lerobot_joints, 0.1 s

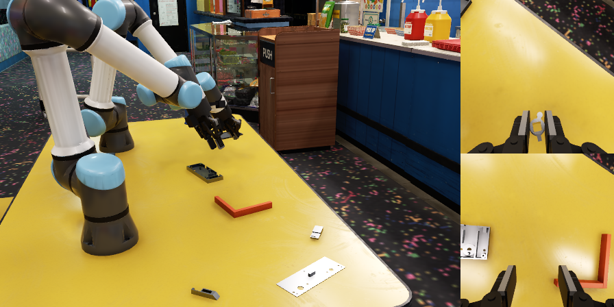R joints 30 -6 132 141 106 2, 403 -148 165, 37 -11 -92, 38 -89 26, 43. L joints 25 17 124 160 119 63, 535 177 95, 46 32 -83, 66 -75 8, 15. Camera 168 -1567 618, 19 93 -32, 98 -21 -3
{"right_j1.pos": 29.9, "right_j2.pos": -6.2, "right_j3.pos": 131.7, "right_j4.pos": 141.5, "right_j5.pos": 106.4, "right_j6.pos": 1.8, "right_grip.pos": 50, "left_j1.pos": 25.2, "left_j2.pos": 17.3, "left_j3.pos": 124.2, "left_j4.pos": 160.3, "left_j5.pos": 118.9, "left_j6.pos": 63.3, "left_grip.pos": 17}

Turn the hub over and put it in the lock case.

{"right_j1.pos": 28.8, "right_j2.pos": -6.8, "right_j3.pos": 131.3, "right_j4.pos": 143.5, "right_j5.pos": 102.7, "right_j6.pos": 5.7, "right_grip.pos": 50, "left_j1.pos": 21.3, "left_j2.pos": 13.2, "left_j3.pos": 123.4, "left_j4.pos": 154.9, "left_j5.pos": 108.8, "left_j6.pos": 63.6, "left_grip.pos": 0}
